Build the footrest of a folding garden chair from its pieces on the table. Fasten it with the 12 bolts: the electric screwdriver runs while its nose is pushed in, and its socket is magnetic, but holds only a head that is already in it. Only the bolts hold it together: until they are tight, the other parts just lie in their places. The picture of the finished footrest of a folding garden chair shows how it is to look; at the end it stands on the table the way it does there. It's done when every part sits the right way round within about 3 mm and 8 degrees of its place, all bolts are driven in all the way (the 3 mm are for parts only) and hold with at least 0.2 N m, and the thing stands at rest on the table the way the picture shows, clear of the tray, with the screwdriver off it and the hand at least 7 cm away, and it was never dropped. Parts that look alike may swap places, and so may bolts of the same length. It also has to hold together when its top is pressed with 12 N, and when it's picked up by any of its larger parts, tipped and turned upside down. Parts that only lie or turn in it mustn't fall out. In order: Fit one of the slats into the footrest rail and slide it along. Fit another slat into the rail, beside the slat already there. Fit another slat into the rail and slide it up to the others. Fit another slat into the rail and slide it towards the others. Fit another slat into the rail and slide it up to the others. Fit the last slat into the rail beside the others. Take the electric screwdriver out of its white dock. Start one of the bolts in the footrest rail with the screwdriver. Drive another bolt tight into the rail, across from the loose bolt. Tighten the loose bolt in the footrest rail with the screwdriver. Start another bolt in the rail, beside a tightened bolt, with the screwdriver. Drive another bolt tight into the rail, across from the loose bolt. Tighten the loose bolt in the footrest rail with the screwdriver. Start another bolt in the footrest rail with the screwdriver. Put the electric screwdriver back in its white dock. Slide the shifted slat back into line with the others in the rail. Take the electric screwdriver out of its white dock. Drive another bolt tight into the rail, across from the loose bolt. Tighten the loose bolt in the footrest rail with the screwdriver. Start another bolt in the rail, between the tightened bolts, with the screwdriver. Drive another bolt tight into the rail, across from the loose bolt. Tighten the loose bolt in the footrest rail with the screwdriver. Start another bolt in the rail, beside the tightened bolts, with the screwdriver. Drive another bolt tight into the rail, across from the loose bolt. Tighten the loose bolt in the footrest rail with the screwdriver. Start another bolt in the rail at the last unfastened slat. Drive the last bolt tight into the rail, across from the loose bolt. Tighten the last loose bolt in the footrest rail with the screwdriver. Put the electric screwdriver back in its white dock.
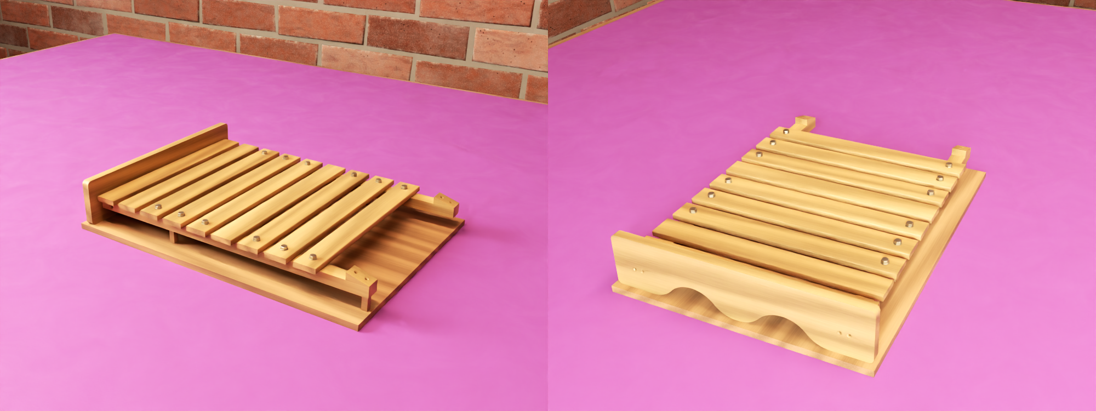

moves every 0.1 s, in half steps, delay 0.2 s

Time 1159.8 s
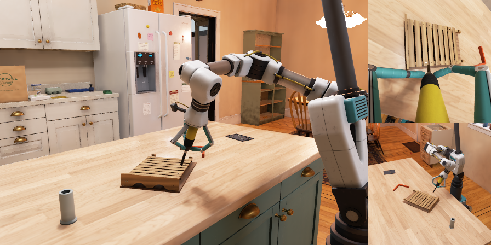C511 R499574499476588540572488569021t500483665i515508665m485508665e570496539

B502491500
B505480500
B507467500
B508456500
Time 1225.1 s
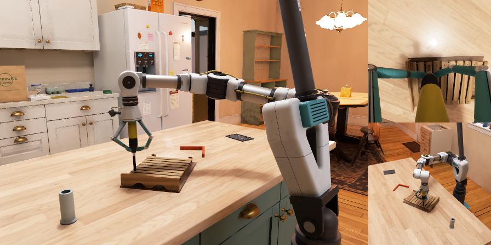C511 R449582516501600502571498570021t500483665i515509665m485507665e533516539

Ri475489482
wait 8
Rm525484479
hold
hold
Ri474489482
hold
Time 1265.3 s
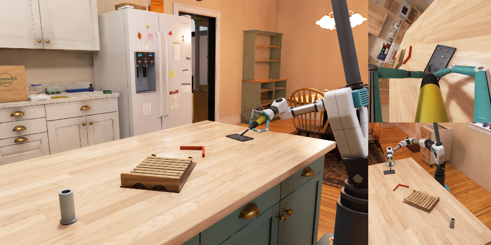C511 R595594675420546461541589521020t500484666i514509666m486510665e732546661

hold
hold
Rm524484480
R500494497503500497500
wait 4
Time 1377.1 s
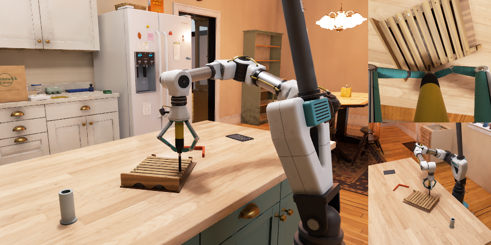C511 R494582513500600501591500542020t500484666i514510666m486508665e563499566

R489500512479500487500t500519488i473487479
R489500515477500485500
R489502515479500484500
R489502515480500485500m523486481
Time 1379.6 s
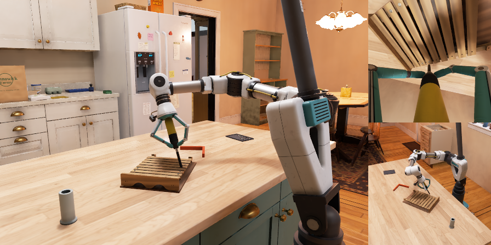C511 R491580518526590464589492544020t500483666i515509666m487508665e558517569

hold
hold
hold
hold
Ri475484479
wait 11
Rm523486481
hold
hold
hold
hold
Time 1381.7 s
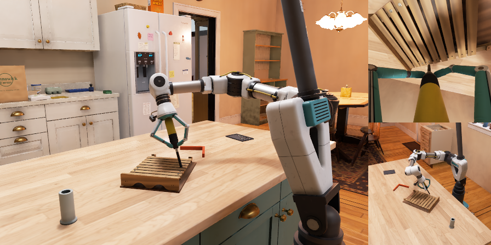C511 R491580518526590464589492544020t500483666i515509666m487508665e558517569

hold
hold
Ri475484479
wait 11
R500494497
R500484497
R502470499
R502464499
R500466497
R500478497
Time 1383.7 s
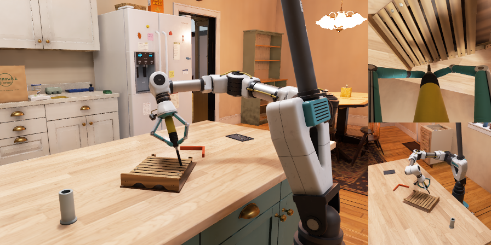C511 R491577518526590464589492544020t500483666i515509666m487508665e558516569

hold
Ri475483478
hold
Ri475483479m523487482
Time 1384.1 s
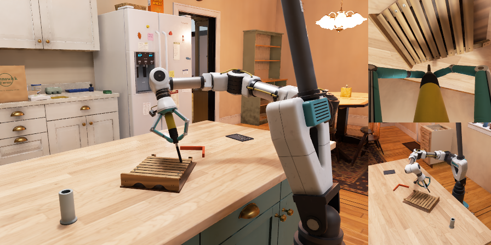C511 R491574518526590464589492544020t500483666i515508666m487508665e558514568

hold
hold
B500497500
B500490500
B500481500
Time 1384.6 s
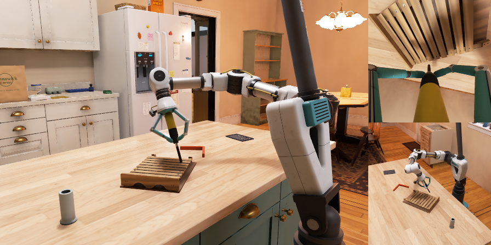C511 R491574518526590464589492544020t500483666i515508666m487508665e559514569

R507494505 B500471500
B499462500
Rm522486482 B499454500
B499449499
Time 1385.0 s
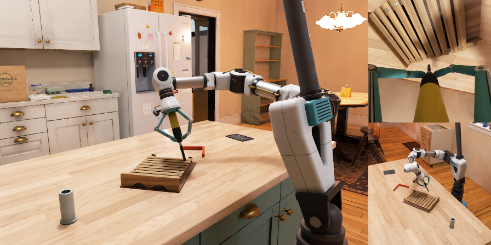C511 R497574524526590465589491544020t500483666i515508666m487508665e564514574

Ri475484478 B500444499
B500440500
B499436500
B499432499
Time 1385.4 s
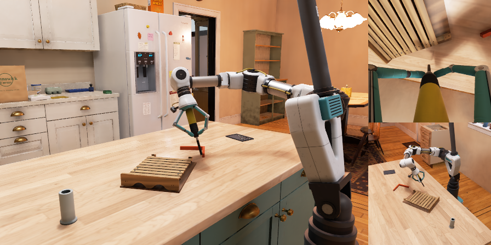C511 R514574542525590464590492544020t500483666i515508666m487508665e580514590

Rm522487482 B499429499
B499428500
B499429500
B499433499
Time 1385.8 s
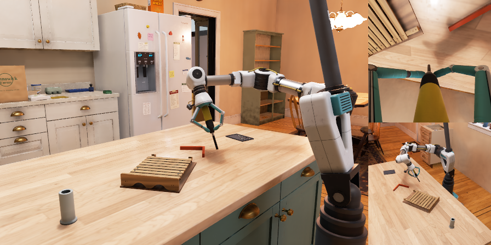C511 R537574566526590464590492544020t500483666i515508666m487508665e605514616

B499438499
B499443500
B500448500
B500454499
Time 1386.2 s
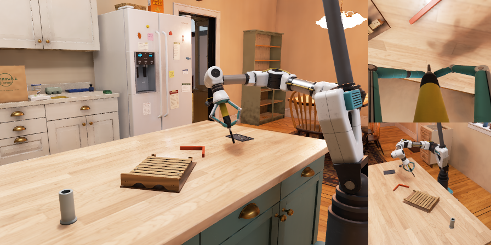C511 R557574586525590464590492544020t500483666i515508666m487508665e623514635

B500460499
Rm522487483 B499467500
Ri474483478 B499476500
B500487500
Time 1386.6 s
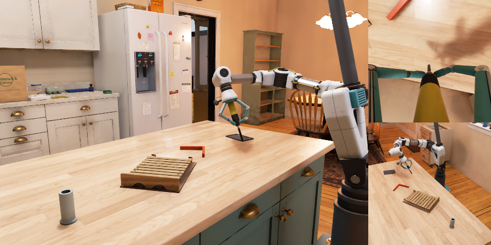C511 R569574598525590464590492544020t500483666i515508666m487508665e636514648

hold
hold
hold
hold
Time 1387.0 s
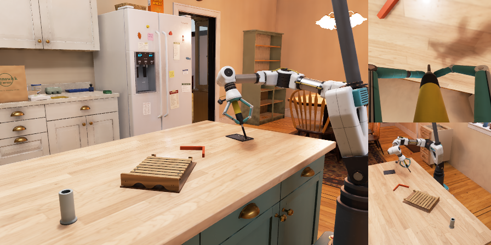C511 R571574600525590464590492543020t500483666i515508666m487508666e637514649

hold
hold
Rm521487483
hold
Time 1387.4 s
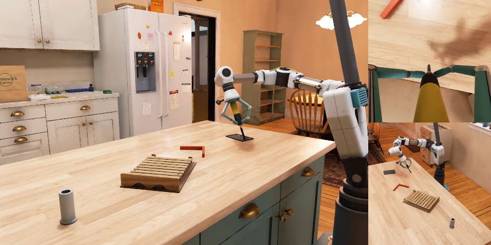C511 R571574601525590464590492544020t500483666i515508666m487508666e639514651

hold
hold
hold
hold
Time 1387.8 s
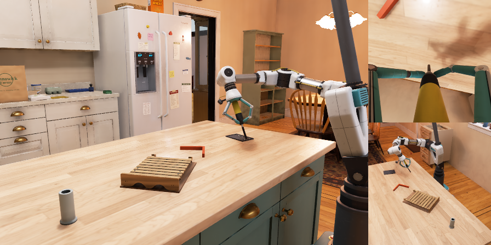C511 R571574600525590464590492544020t500483666i515508666m487508665e638514649

hold
R508496506 B500500500
hold
hold
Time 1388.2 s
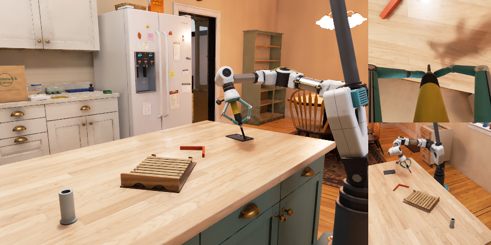C511 R571574600525590464590492544020t500483666i515508666m487508665e639514650

hold
hold
Rt500520487
hold
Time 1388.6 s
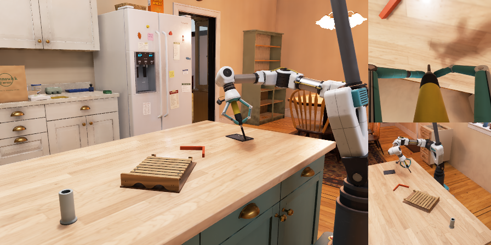C511 R571574600525590464590492544020t500483666i515508666m487508665e638514649

hold
hold
hold
hold
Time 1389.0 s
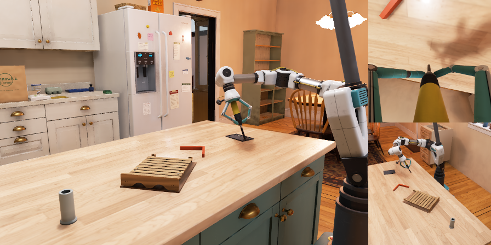C511 R571574600525590464590492544020t500483666i515508666m487508665e638514650

hold
Ri474483477
hold
Rm521487484
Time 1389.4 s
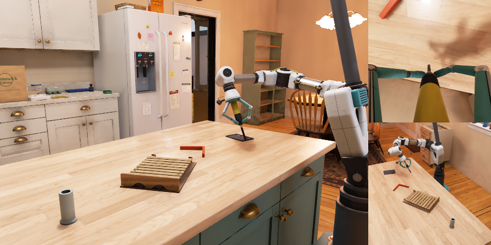C511 R571574600525590464590492544020t500483666i515508666m487508665e638514649

hold
hold
hold
hold
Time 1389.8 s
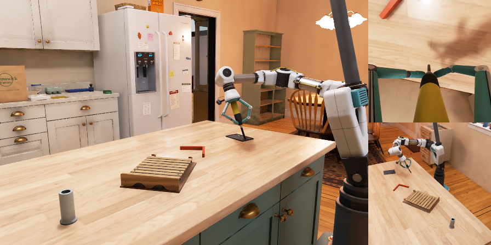C511 R571574600525590464590492544020t500483666i515508666m487508666e638514650

hold
hold
hold
hold
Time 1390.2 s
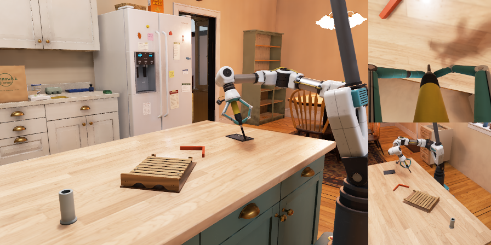C511 R571574600525590464590492544020t500483666i515508666m487508666e638514650

Rm520487484
hold
hold
hold
hold
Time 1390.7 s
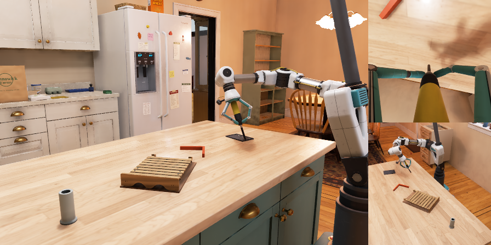C511 R571574600525590464590492544020t500483666i515508666m486507666e638514650

hold
Ri474482477
hold
hold
hold
hold
hold
hold
hold
Rm520488485
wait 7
R504492499503502503500
R513484503509506511500
R527476511517510520500
R546470524527516535500
